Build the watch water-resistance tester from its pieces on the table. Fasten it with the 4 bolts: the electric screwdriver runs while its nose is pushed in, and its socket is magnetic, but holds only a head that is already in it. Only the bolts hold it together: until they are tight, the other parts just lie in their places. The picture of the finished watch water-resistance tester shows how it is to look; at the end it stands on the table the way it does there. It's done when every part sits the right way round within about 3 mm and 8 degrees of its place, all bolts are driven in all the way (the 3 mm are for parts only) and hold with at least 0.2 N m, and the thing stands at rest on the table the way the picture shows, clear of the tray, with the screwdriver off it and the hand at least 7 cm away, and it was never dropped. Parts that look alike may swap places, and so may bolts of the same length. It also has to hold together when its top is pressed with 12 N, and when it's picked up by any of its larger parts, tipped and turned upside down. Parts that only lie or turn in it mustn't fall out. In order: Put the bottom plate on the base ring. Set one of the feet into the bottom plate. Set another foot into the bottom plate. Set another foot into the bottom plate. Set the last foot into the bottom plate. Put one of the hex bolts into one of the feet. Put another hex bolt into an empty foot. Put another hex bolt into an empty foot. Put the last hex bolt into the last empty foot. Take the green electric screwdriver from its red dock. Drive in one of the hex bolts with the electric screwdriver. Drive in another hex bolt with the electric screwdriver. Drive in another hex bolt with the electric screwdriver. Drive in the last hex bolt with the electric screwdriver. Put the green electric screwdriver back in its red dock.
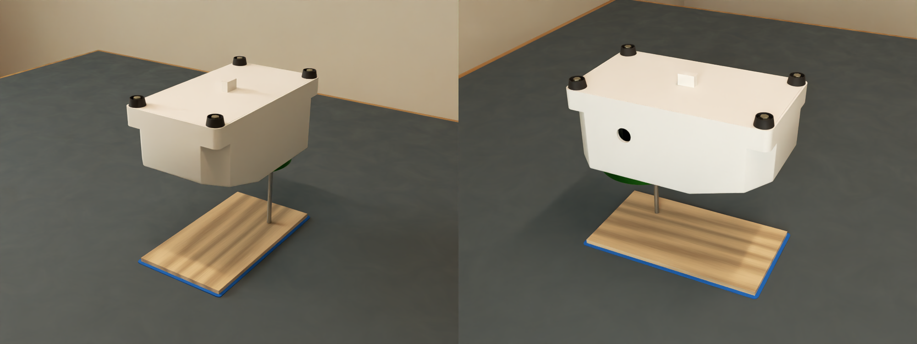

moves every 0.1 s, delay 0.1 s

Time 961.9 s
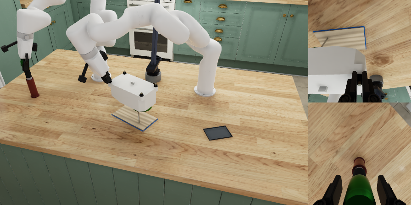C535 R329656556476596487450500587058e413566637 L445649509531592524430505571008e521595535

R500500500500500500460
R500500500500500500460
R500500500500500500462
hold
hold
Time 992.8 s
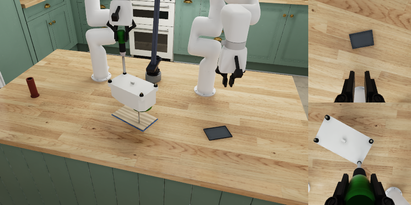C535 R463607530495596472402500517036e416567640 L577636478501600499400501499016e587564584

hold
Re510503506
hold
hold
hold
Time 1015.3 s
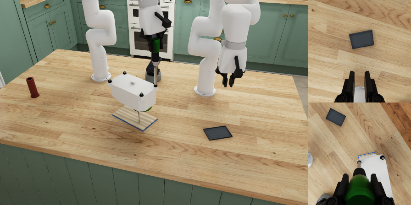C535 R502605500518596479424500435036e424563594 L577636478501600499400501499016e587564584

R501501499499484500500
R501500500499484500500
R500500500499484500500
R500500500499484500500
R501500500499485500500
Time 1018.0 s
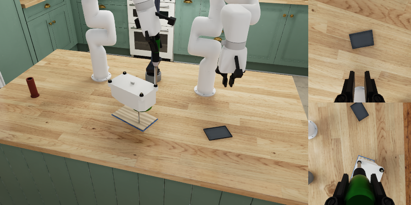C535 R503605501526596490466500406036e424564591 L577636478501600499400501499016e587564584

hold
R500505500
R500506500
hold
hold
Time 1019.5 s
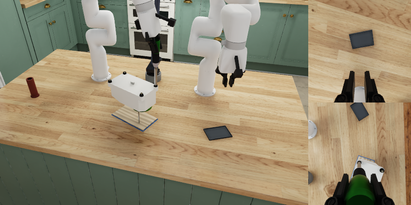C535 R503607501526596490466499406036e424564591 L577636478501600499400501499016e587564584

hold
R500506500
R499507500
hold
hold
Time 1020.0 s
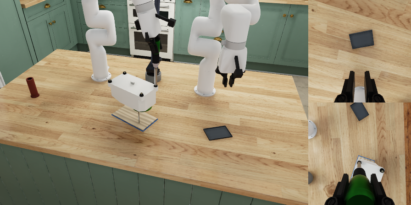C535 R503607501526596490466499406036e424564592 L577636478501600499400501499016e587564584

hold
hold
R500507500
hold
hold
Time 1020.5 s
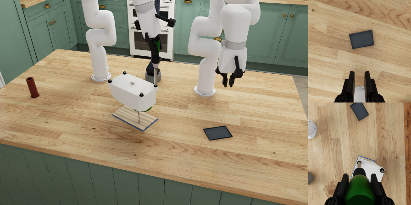C535 R503607501526596490466499406036e424564592 L577636478501600499400501499016e587564584

hold
hold
hold
R500507500
hold
hold
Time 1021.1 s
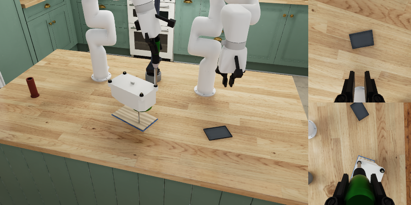C535 R503607501526596490466499406036e424564592 L577636478501600499400501499016e587564584

Re504500503
hold
hold
hold
hold
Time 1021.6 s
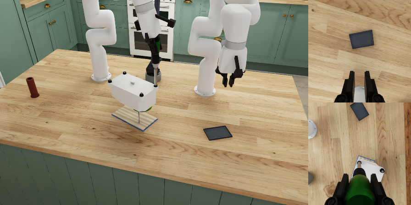C535 R503607501526596490466500406036e425564592 L577636478501600499400501499016e587564584

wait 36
R500504500
R500498500
R500492500
R500486500
R498477499
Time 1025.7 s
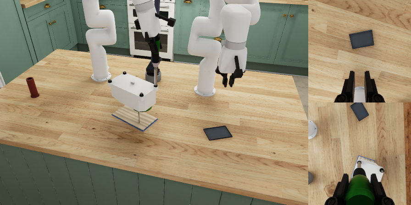C535 R503606501527596490466500406036e425564592 L577636478501600499400501499016e587564584

R495472495500501500500
R487480487500504500500
R474491474500507500500
R466501466500509500500
R464507465501509500500
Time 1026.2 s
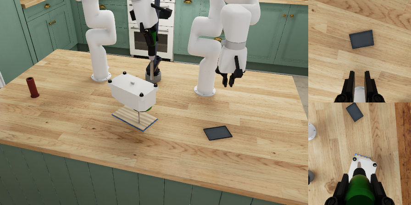C535 R497596495526596488461499408036e425565588 L577636478501600499400501499016e587564584

R473505473499507499500
R482509482499505500500
R492511492500503500500
hold
hold
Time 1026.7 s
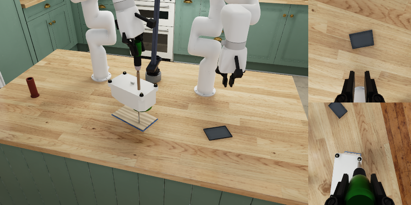C535 R484602483524596486450500413036e423566584 L577636478501600499400501499016e587564584

hold
hold
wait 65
R501500500
R503501499
R505502499
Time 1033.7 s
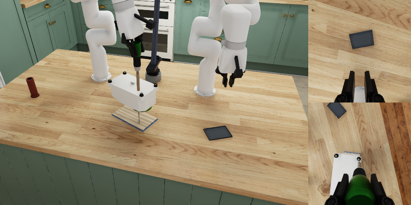C535 R484602482524596485450500414036e423566584 L577636478501600499400501499016e587564584

R506502499
R505502499
R504502499
R503502499
R502502499
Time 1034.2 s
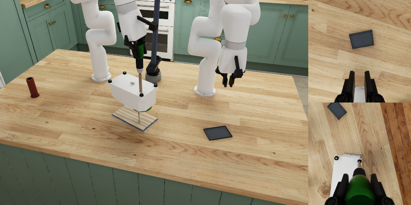C535 R486603482524596486450500414036e423567583 L577636478501600499400501499016e587564584

R500502500
R499501500
R499500500
R500499500
hold
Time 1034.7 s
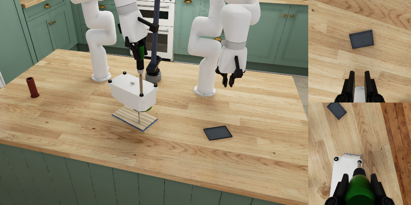C535 R487604482524596485450500414036e423567583 L577636478501600499400501499016e587564584

hold
hold
hold
R500499500
hold
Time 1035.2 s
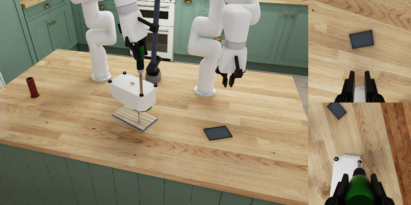C535 R487604482524596485450500414036e423567583 L577636478501600499400501499016e587564584

hold
hold
hold
hold
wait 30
R500500500500505500500
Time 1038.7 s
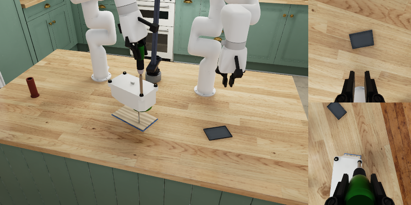C535 R487604482524596485450500414036e423567583 L577636478501600499400501499016e587564584

R499500500500512500500
R499501500500515500500
R499502500500516500500
R500502500500516501500
R500503500500516501500
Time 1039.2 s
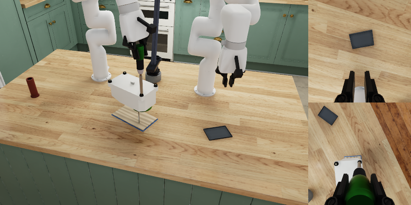C535 R487604481521596480431500428036e424566585 L577636478501600499400501499016e587564584

R499503500500516500500
R498502500500516500500
R499502500500516501500
R500502500500516501500
R499502499501516500500
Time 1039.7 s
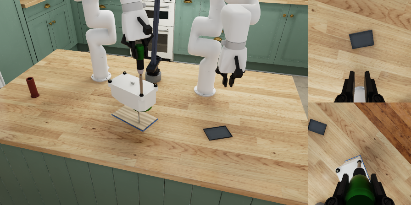C535 R487604481513596475412499452036e424565587 L577636478501600499400501499016e587564584

R499502499501516500500
R499501500500516501500
R500501501500516501500
R499501500500516500500
R498501500500516500500
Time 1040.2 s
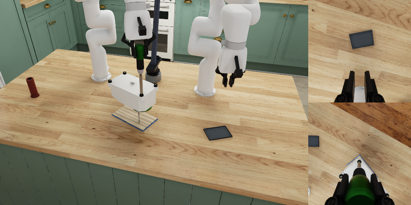C535 R487604481505596472402500481036e426566586 L577636478501600499400501499016e587564584

R499500500500516501500
R500500500500516501500
R499500500500516501500
R499500500500515501500
R499500500500511501500
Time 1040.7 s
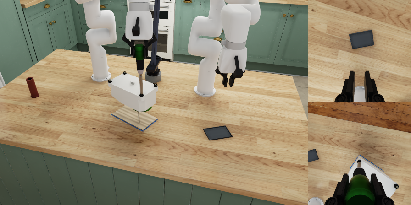C535 R486605481497596472401500511036e428567584 L577636478501600499400501499016e587564584

R499500499
hold
R499500499
R499501499
R499501498
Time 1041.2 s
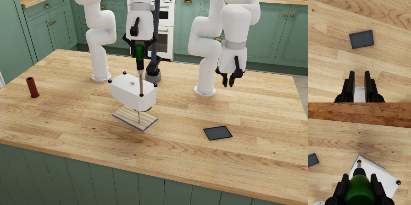C535 R486605481495596473402500517036e429568583 L577636478501600499400501499016e587564584

hold
hold
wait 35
R500500501
R500500502
R500500502500496501500
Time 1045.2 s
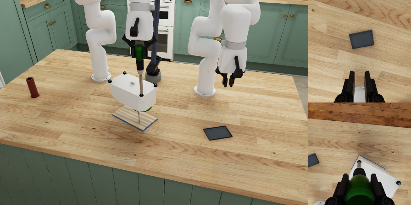C535 R486605481495596473402500517036e429568583 L577636478501600499400501499016e587564584

R500500500500489501500
R500500500500485501500
R501500501500484501500
R501500501500484501500
R501500501501483500500
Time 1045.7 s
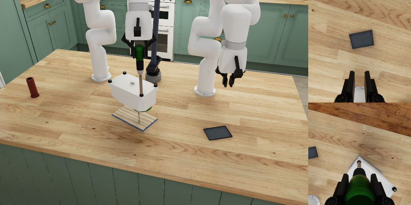C535 R486605481500596471400500498036e427566585 L577636478501600499400501499016e587564584

R500500501501484500500
R501500501501484500500
R501501501501484501500
R501501500501484500500
R500501500501484500500
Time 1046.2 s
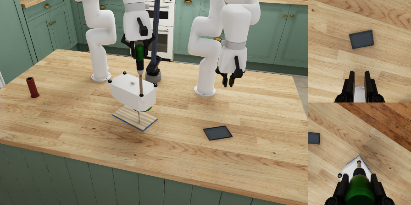C535 R487605481509596472405499468036e425566587 L577636478501600499400501499016e587564584

R501501501501484500500
R501501501501484500500
R501501501501484500500
R501501501501484500500
R500501500501484500500
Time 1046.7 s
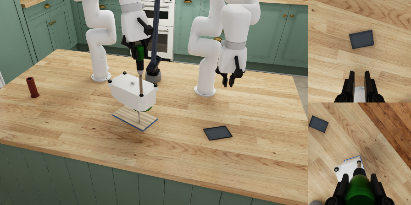C535 R487605481516596476419499441036e424565587 L577636478501600499400501499016e587564584

R500501500501484500500
R500501500501484500500
R500501501501484500500
R500501501501485500500
R501501501501488500500
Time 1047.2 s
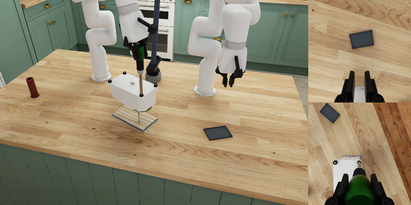C535 R487605481523596482441499419036e423566585 L577636478501600499400501499016e587564584

R500500499
hold
R499500499
R500500499
R500500499
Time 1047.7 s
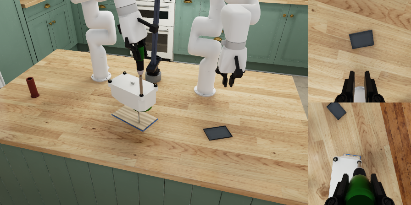C535 R487605481525596485450499413036e423567583 L577636478501600499400501499016e587564584

hold
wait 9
R500501499
R500503500
R500505500
R500505500
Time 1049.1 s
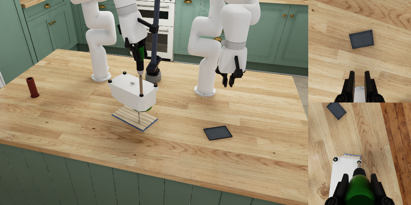C535 R487605481525596485450500413036e423567582 L577636478501600499400501499016e587564584

R500505499
R500506500
hold
R500506500
hold
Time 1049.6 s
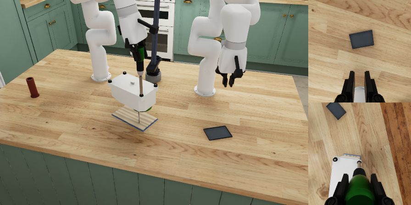C535 R487606481524596485450499413036e423567583 L577636478501600499400501499016e587564584

R500507499
hold
hold
R500506500
R500507500
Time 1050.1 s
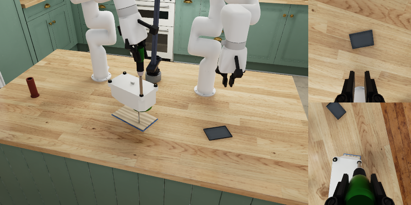C535 R487606481525596485450500413036e423567583 L577636478501600499400501499016e587564584

hold
hold
hold
R500507500
hold
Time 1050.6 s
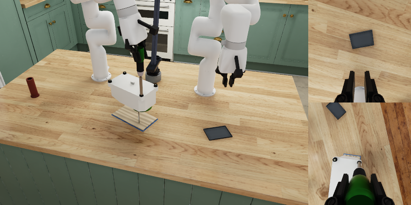C535 R487606481525596485450499413036e423567583 L577636478501600499400501499016e587564584

hold
R500507499
hold
hold
hold
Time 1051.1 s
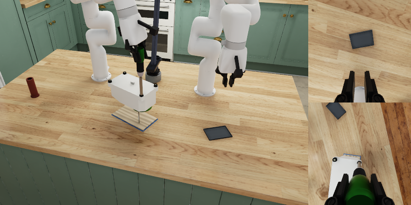C535 R487607481525596485450500413036e423567583 L577636478501600499400501499016e587564584

R500507500
hold
hold
R500507499
hold
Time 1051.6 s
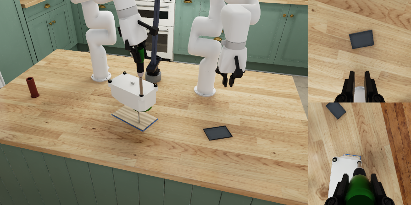C535 R487607481525596485450499413036e423567583 L577636478501600499400501499016e587564584

hold
R500507500
hold
hold
hold
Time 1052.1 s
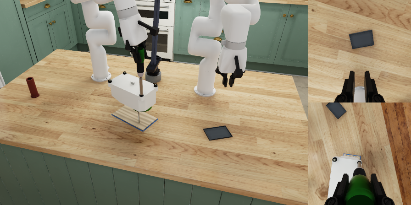C535 R487607481524596485450499413036e423567583 L577636478501600499400501499016e587564584

hold
hold
hold
hold
hold
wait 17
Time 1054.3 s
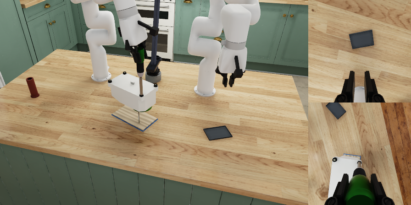C535 R487607481525596485450499413036e423567583 L577636478501600499400501499016e587564584

hold
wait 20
R500504499
R500499499
R499492500
R499486500
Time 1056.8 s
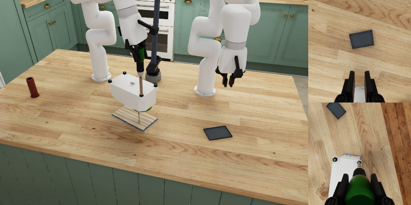C535 R487606481525596486450500413036e423567583 L577636478501600499400501499016e587564584

R497477502
R494471505500500501500
R485479513
R470491523
R459498530
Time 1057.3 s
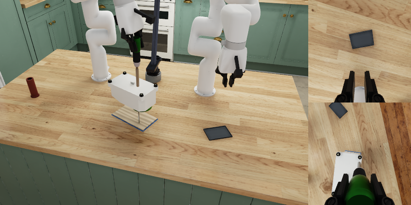C535 R482597485524596485450499413036e423566584 L577636478501600499400501499016e587564584

R456503533
R456503534
R455501534
R457502533
R458503530
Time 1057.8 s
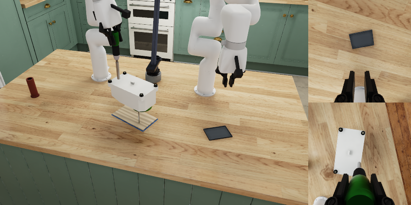C535 R458598503524596485450499413036e421561611 L577636478501600500400501499016e587564584

R465505526e497504529
R478508517
R490510508
hold
hold
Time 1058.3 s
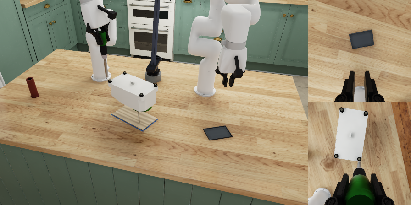C535 R445602513524596485450500413036e420563625 L577636478501600500400501499016e587564584

hold
R500500500
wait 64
R501499500
R503500499
R505501498
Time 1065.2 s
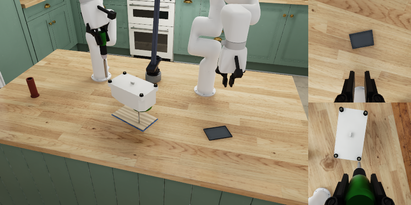C535 R445602513524596485450499414036e420563625 L577636478501600499400501499016e587564584

R505501498
R504500497
R504500497
R504501498
R504501498
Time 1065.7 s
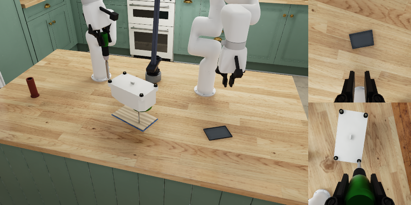C535 R448603511524596486450500413036e420563624 L577636478501600499400501499016e587564584

R502502499
R501502500
R500501500
R500500500
R500501500
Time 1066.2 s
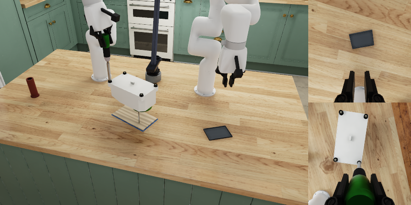C535 R449604511524596485450499413036e420563624 L577636478501600499400501499016e587564584

R500501500
R500501501
R500499500
hold
hold
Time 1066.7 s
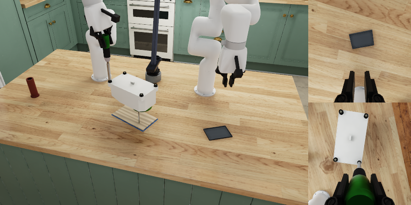C535 R449605511524596485450499413036e420563624 L577636478501600499400501499016e587564584

hold
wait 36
R500499500499501499500
R499500500499507499500
R499501500500514500500
R500501499500516500500
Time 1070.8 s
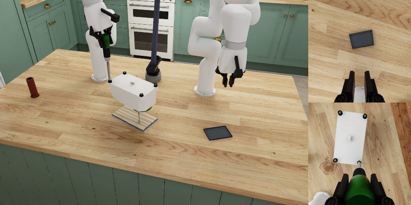C535 R449605511524596484446499416036e420563624 L577636478501600499400501499016e587564584

R499501499499516500500
R499502499499516499500
R499502500499516500500
R500502500499516500500
R500501500500516500500
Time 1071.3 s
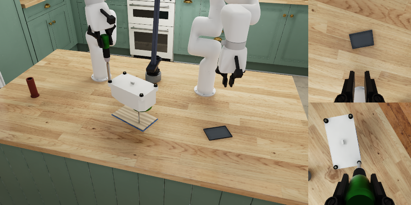C535 R449605510518596478423500436036e423564628 L577636478501600499400501499016e587564584

R500501500500516500500
R500501500499516500500
R499501500500516500500
R499501499500516500500
R499501500500516500500
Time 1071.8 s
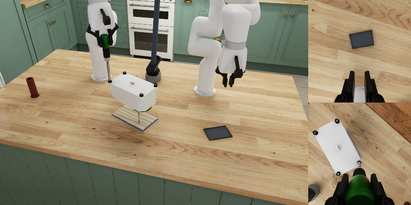C535 R448605510511596474408500462036e425565630 L577636478501600499400501499016e587564584

R500501500500516500500
R500501500499516500500
R500501500500516500500
R499500500500516500500
R499500500500516500500
